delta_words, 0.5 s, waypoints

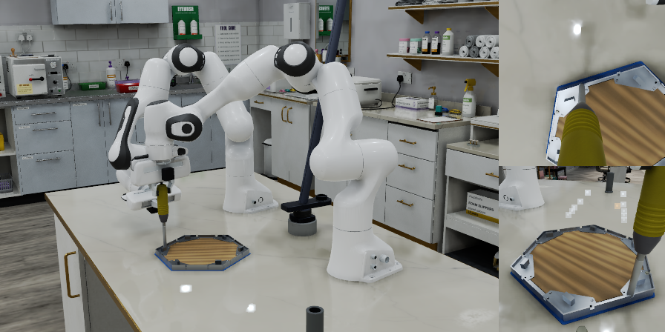R -306 601 1950, 62 26 -74, -77 0 -64, 2. L -286 507 1808, 0 100 1, 77 0 64, 34. Camera 707, 0 23 97, 100 2 0

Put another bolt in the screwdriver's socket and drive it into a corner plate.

R right 0 close 1 L up 10 away 1 close 7
